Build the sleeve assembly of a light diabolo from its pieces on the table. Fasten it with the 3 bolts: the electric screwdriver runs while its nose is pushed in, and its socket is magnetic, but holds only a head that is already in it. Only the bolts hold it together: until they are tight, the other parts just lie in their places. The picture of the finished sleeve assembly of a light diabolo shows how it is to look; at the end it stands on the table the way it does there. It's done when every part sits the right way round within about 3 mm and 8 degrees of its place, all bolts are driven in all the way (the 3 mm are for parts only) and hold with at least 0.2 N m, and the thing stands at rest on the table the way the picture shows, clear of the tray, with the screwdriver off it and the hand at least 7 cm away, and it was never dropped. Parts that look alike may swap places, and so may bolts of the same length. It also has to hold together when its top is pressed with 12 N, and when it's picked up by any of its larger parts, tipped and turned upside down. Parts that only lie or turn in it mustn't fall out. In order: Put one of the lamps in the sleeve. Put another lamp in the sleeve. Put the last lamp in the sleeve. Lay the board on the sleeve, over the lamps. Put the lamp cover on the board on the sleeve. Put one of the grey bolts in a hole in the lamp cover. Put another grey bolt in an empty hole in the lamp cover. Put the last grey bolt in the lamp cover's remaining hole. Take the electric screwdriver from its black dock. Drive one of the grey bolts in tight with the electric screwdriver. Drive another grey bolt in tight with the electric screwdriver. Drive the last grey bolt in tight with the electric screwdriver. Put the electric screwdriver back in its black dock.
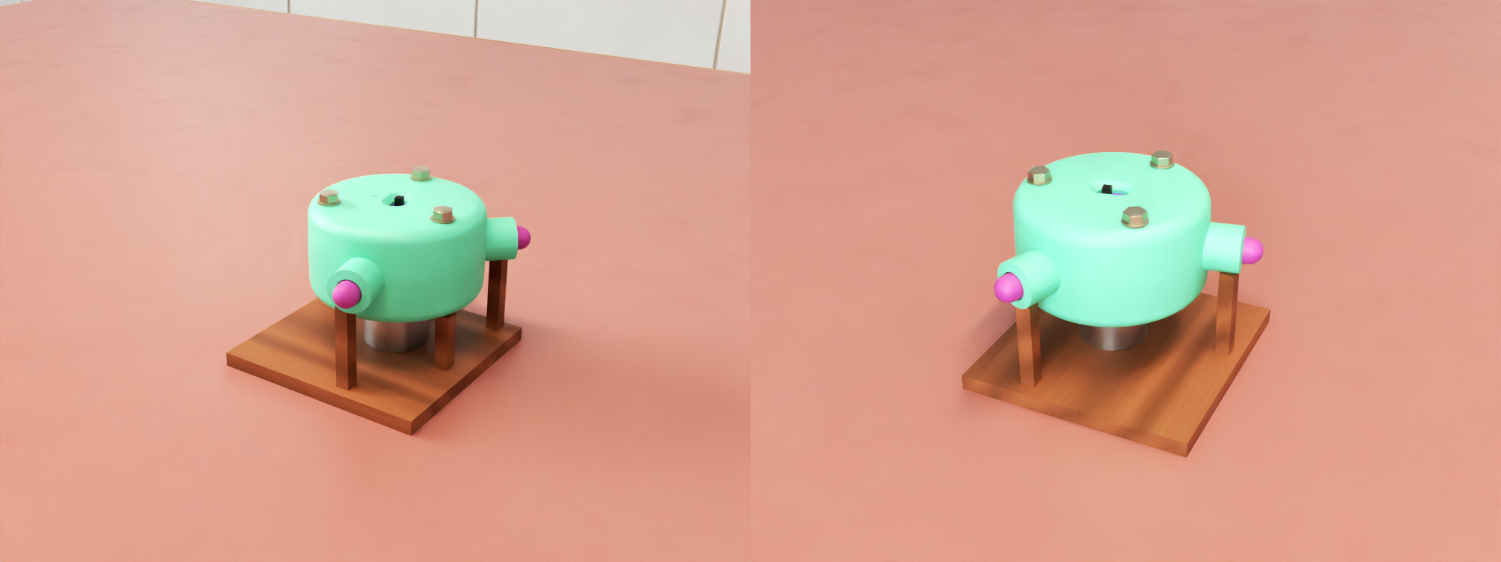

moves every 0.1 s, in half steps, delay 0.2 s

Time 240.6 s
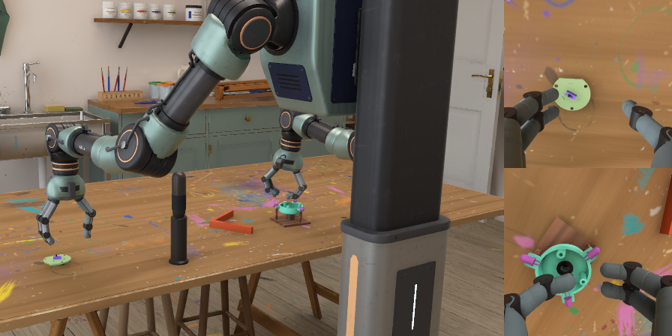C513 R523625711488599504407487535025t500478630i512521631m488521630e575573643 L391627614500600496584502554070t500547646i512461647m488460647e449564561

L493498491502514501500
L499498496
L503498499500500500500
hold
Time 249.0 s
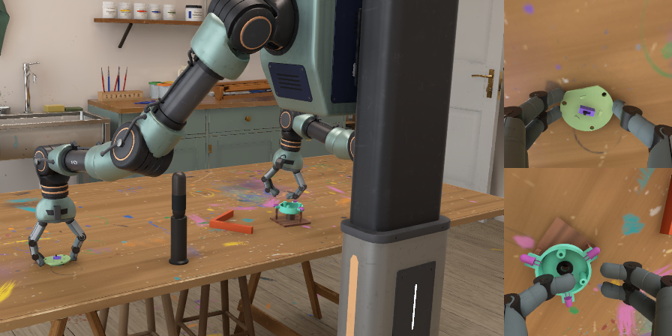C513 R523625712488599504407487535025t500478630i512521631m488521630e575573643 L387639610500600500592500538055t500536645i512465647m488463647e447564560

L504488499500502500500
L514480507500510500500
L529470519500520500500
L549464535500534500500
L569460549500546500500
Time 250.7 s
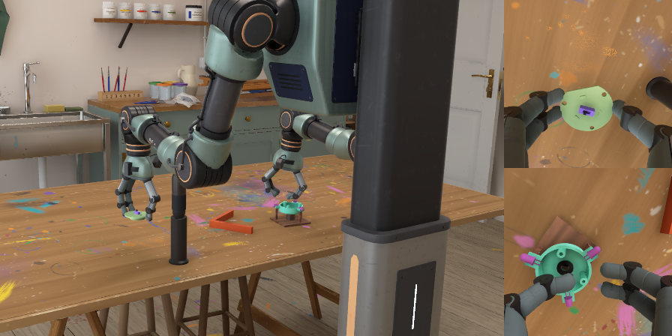C513 R524625712488599504407487535025t500478630i512521631m488521630e575573643 L431618639499600501580501441055t500536645i512465647m488463647e476573574

hold
hold
hold
hold
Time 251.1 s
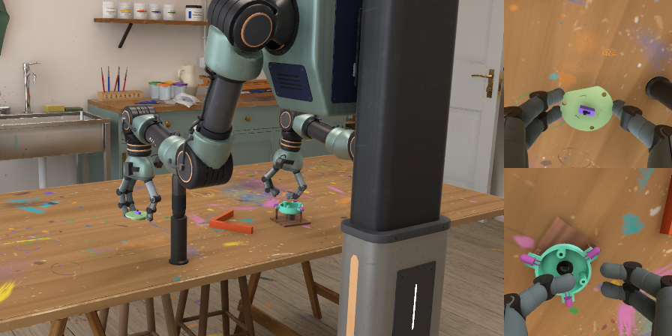C513 R523625712488599504407487535025t500478630i512521631m488521630e575573643 L431619639499600501580501440055t500536645i512465647m488463647e476573574

hold
Li500506499
B500499500
B500494500
B500486500
B500477500
B500468500
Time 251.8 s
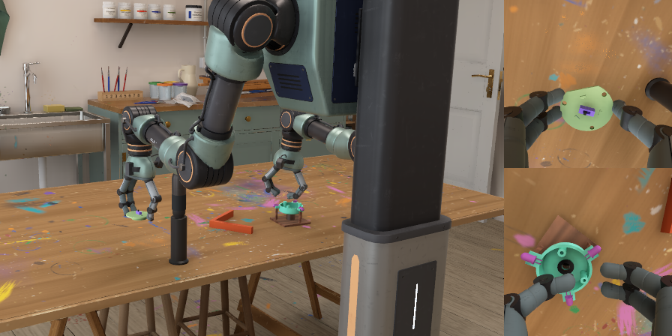C513 R524625712488599505407487535025t500478630i512521631m488521630e576573643 L431619640499600501580501440055t500536645i512465647m488463647e477573575

B500460501
B500453501
L502496501 B500447501
B500440500
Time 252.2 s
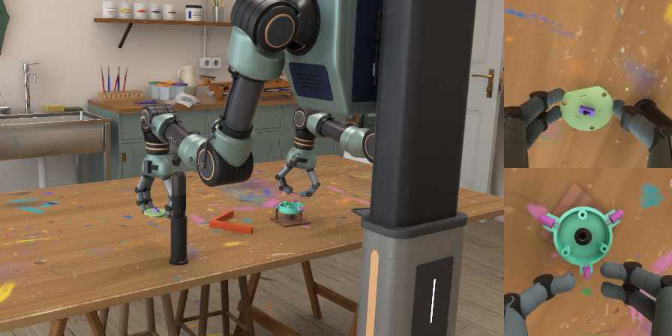C513 R536625720488599504407487535025t500478630i512521631m488521630e586573651 L443619648499600501580501440055t500536645i512465647m488463647e487573582

B500435500
B500432501
B501430501
B501428501
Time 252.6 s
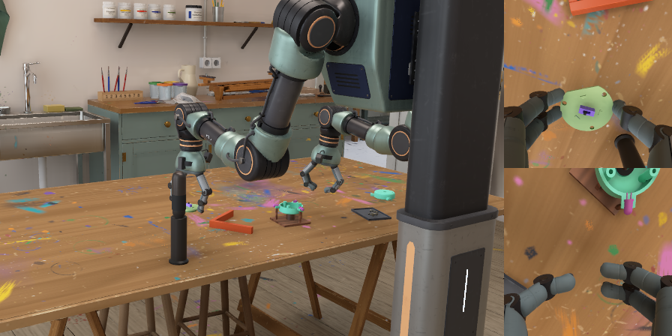C513 R556625735488599504407487535025t500478630i512521631m488521630e606573664 L464619663499600501580501440055t500536645i512465647m488463647e507573595

B500428500
B500427500
B500427501
B500430501
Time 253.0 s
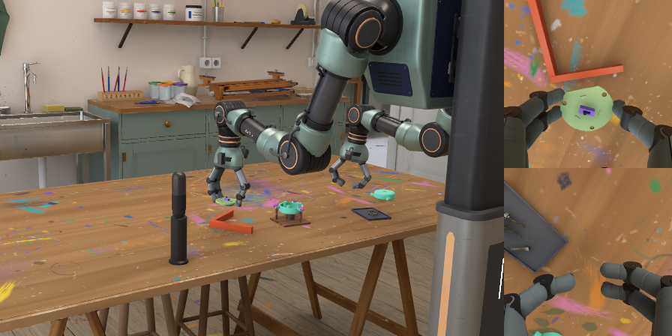C513 R580626752488599504407487535025t500478630i512521631m488521630e630573682 L488619680499600501580501440055t500536645i512465647m488463647e531573612

B500434501
B500440500
B500447500
B500454500
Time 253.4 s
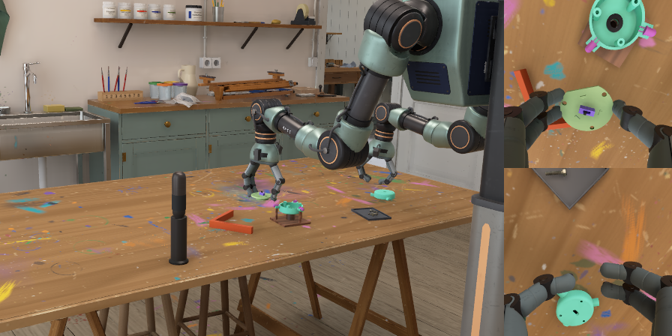C513 R604626769487599504407487535025t500478630i512521631m488521630e653573699 L512618696499600501580501441055t500536645i512465647m488463647e554573629

B500460501
B500469501
B500477500
B500486500
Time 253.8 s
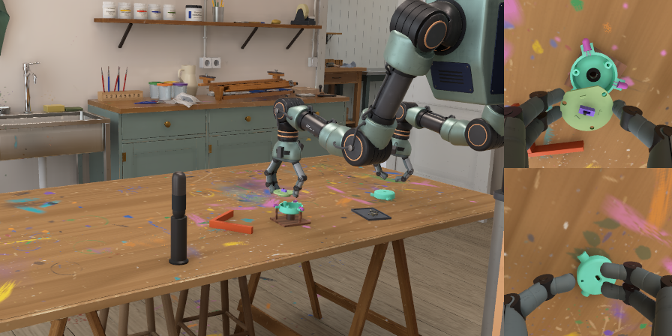C513 R619626780487599504407487534025t500478630i512521631m488521630e670573710 L526618707499600501581501441055t500536645i512465647m488463647e571573641

B500495500
hold
hold
hold
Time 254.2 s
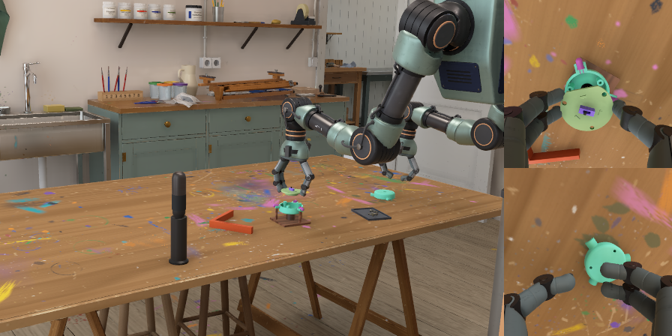C513 R623626783487599504407487534025t500478630i512521631m488521630e675573714 L531618710499600501580501441055t500536645i512465647m488463647e576573645

hold
hold
hold
hold
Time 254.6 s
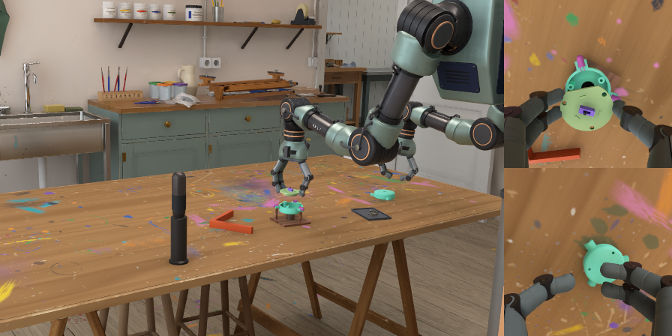C513 R622625782488599504407487534025t500478630i512521631m488521630e675573714 L530619710499600501581501441055t500536645i512465647m488463647e576573644

hold
hold
hold
hold
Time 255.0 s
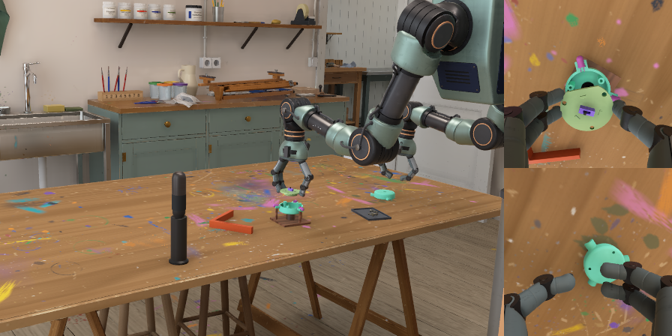C513 R622625782488599504407487534025t500478630i512521631m488521630e675573714 L530619710499600501581501441055t500536645i512465647m488463647e576573645

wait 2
L501500498
L503504499
L504512499
L508518503500502500500
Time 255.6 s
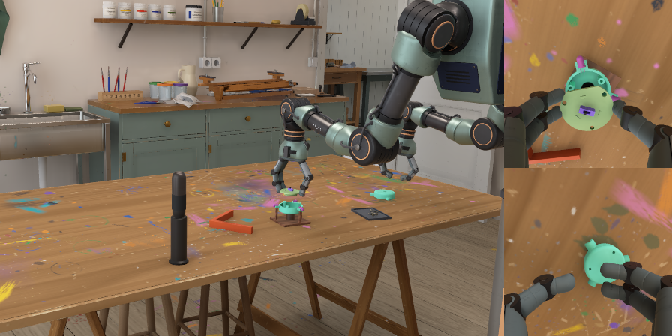C513 R623625782488599504407487534025t500478630i512521631m488521630e675573714 L530619710499600501581501441055t500536645i512465647m488463647e576573645

L508518503
L505512504
hold
hold
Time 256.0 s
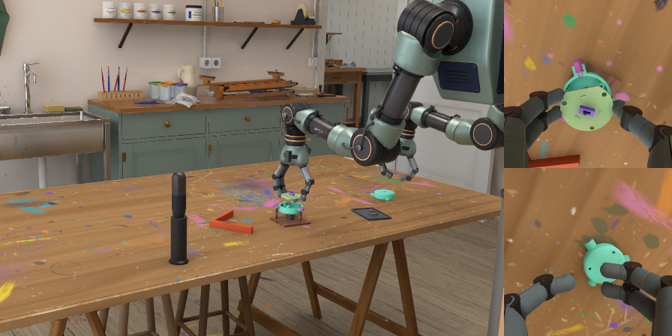C513 R623625782488599504407487534025t500478630i512521631m488521630e675573714 L531622710499600501580501440055t500536645i512465647m488463647e577573645

L501498498
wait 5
Lt500491499
hold
hold
Li500505499
hold
hold
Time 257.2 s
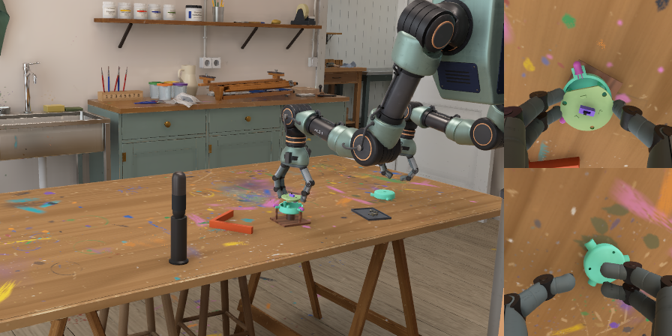C513 R623625782488599504407487534025t500478630i512521631m488521630e675573714 L531623711499600501580501440055t500536645i512465647m488463647e577573645

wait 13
L501500498
L501504496
L499510496
L499512497498500499500
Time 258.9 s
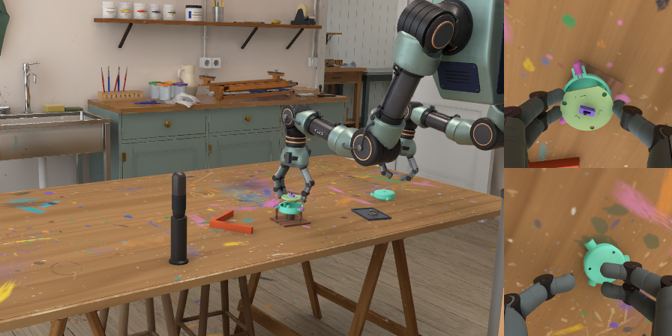C513 R623625782488599504407487534025t500478630i512521631m488521630e675573714 L531623711499600501580501440055t500536645i512465646m488463647e577573645

L498512499
L500510500
L503506499
L503502497
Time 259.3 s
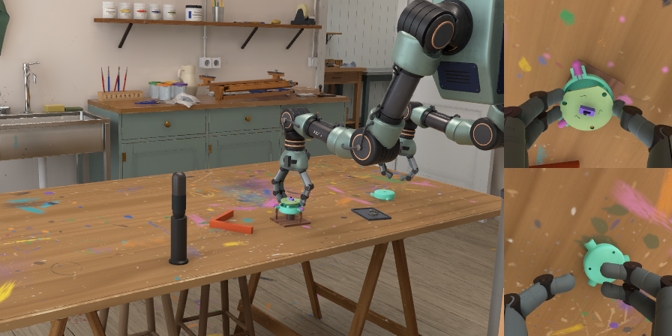C513 R623625782488599504407487534025t500478630i512521631m488521630e675573714 L531626710500600500580500440055t500536645i512465646m488463647e577573645

hold
hold
hold
hold
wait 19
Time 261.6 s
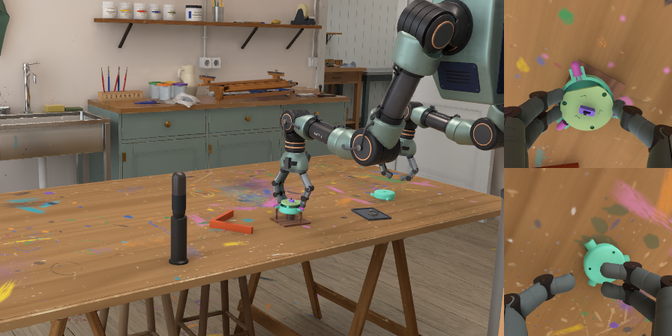C513 R623625782488599504407487534025t500478630i512521631m488521630e675573714 L531627710499600500580501440055t500536645i512465646m488463647e577573645

hold
hold
L501500498
hold
L501502498i500505500
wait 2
L501504496t500492499i500504500m500508499
Li500503500m500507499
Lt500496500i500502500m500504500
Lt500499500i500501500m500501500
Lt500502500i500499500m500499500
L501502498t500503500i500497500m500498500
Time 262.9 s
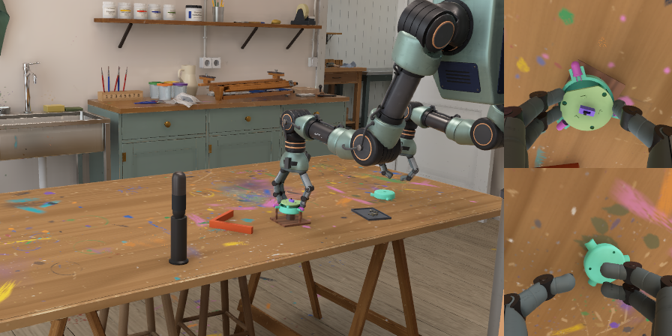C513 R623625782487599504407487534025t500478630i512521631m488521630e675573714 L531627710499600500580501440055t500536645i512465646m488463647e577573645

L501500498t500501500i500499500m500499500
L501498498499500502500t500502500i500497500m500498500
L501496498t500506500i500494500m500495500
L501494498t500507500m500496500
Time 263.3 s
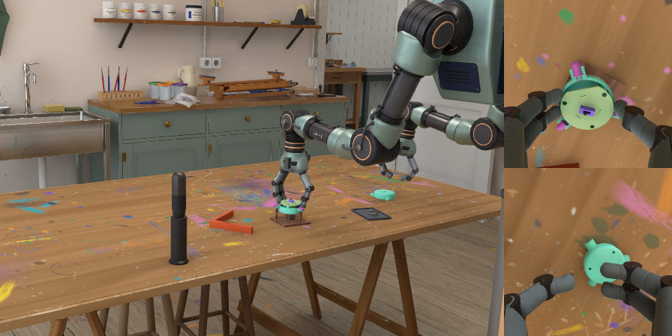C513 R623625782488599504407487534025t500478630i512521631m488521630e675573714 L531627710500600500580500440059t500538645i512463646m488461647e577573645

L501488498t500504500i500496500m500498500
L501482498t500501500
L503476499t500499500
L500472500
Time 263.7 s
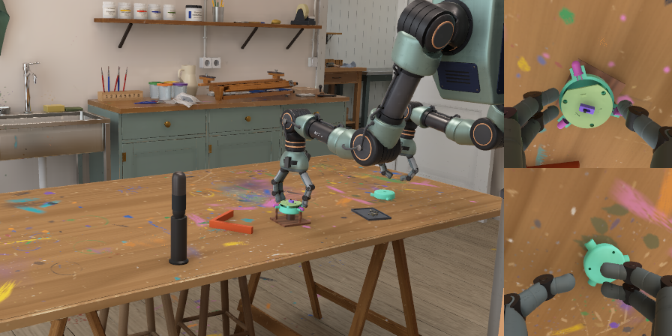C513 R623625782488599504407487534025t500478630i512521631m488521630e675573714 L531626710499600500580501440069t500544645i512458646m488457647e577573645

L500472500
L498478499
L501486498
hold
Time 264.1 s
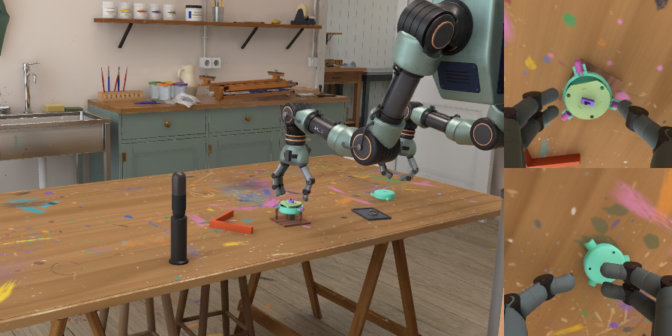C513 R623625782488599504407487534025t500478630i512521631m488521630e675573714 L531621710499600500580501440069t500544645i512458646m488458647e577573645

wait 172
Ri500501500
Rt500494506i500506506m500506506
Rt500480514i500522515m500522515
Rt500459516i500541516m500541516
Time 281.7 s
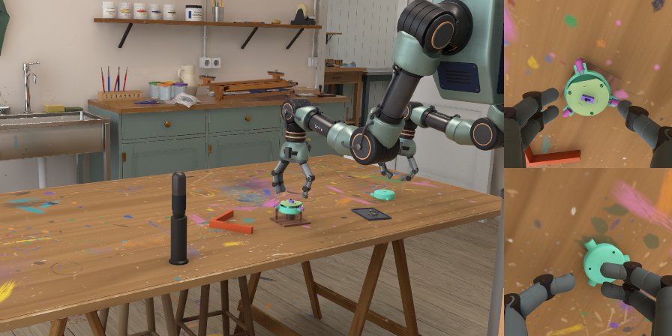C513 R623625782488599504407487534025t500478630i512521631m488521630e675573714 L531620710499600500580501440069t500544645i512458646m488458647e577573646

Rt500456509i500544509m500544509
Ri500530501
Rt500485498i500515498m500515498
hold
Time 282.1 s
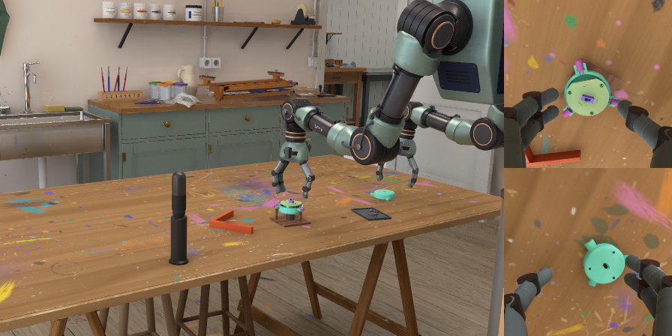C513 R623625782488599504407487534102t500440648i512559649m488559648e675573714 L531620710499600500580501440069t500544645i512458646m488458647e577573646

hold
hold
hold
hold
Rt500501500i500498500m500498500
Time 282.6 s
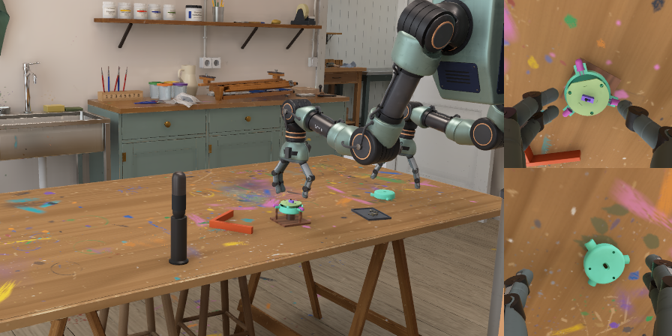C513 R623625782488599504407487534126t500425646i512575647m488574646e675573714 L531620710499600500580501440069t500544645i512458646m488458647e577573646

R501494498t500510500i500489500m500490500
R501490498t500512500i500488500m500488500
R498488499498506499500t500510500i500489500m500489500
R497490503499514497500t500507499i500490499m500489499
R493496508497524497500t500506500i500489500m500489500
R490502511495532496500t500506500i500490500m500490500
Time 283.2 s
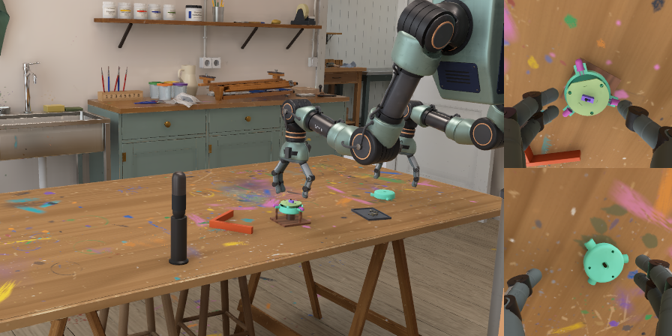C513 R622624782488599504408487536108t500437646i512562647m488561647e675573714 L531620710499600500580501440069t500544645i512458646m488458647e577573646

R488506515494540493500t500506500i500495500
R487510517495544492500t500507500i500496500
R485512518495546492500t500500501i500497500m500497500
R483512517496546492500t500508501i500489500m500490500
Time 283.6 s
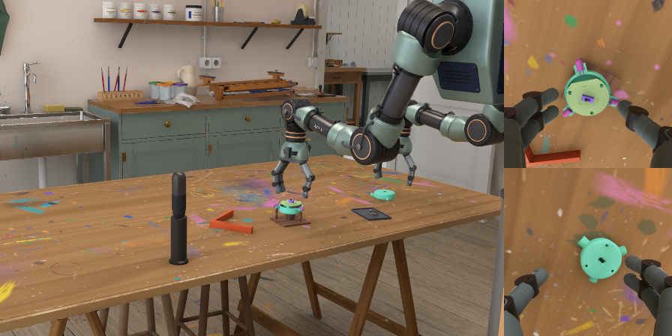C513 R621625785492600503417492555089t500444646i512551647m488550647e671571718 L531620710499600500580501440069t500544645i512458646m488458647e577573646

R486510514498540495500t500519499i500483499m500483499
R492506510499530496500t500522498i500484499m500485499
R496502505499516497500t500496499i500508500m500508500
hold
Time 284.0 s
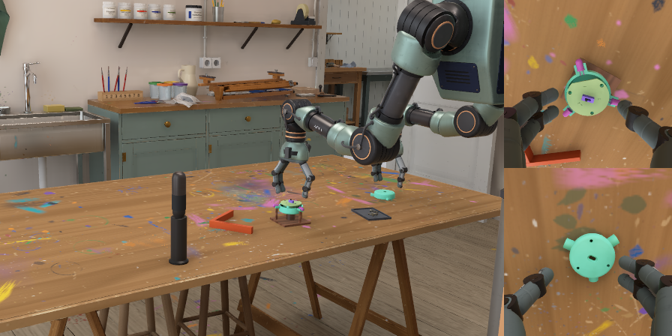C513 R617628789498600501439498579069t500454647i512540647m488540646e664565723 L531620710499600500580501440069t500544645i512458646m488458647e577573646

hold
hold
hold
hold
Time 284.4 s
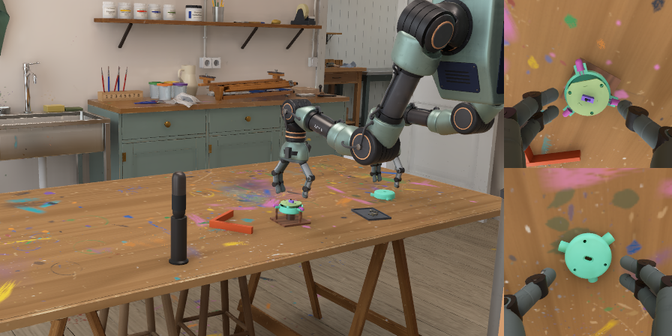C513 R617628790500600501444499583077t500452646i512547647m488546647e663564724 L531620710499600500580501440069t500544645i512458646m488458647e577573646

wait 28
R503504499
R501510498
R499520497
R496526499
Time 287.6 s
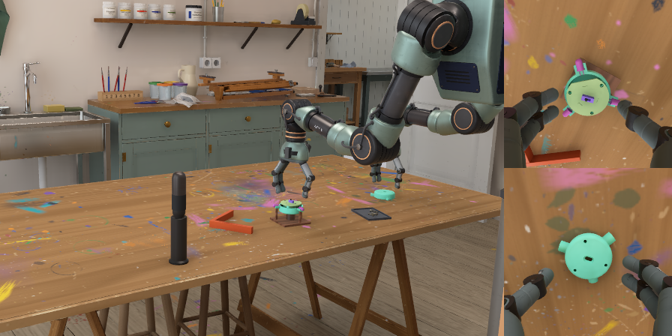C513 R617629789500600500444499583080t500450646i512548647m488548646e663564724 L531620710499600500580501440069t500544645i512458646m488458647e577573646

R498530499500502500500
R501528498
R503524499
R503518499
